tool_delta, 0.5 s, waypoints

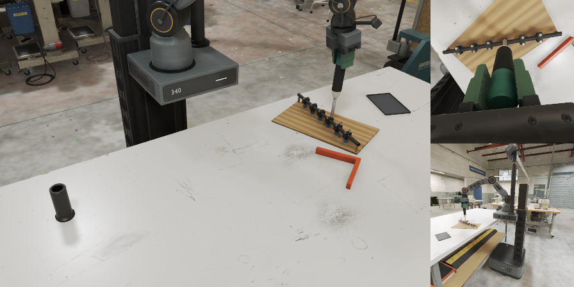R 381 492 1155, 17 98 7, 37 0 -93, 30. Base. Camera 732, 0 57 82, 100 1 0

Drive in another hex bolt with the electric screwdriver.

R499500505500500500470
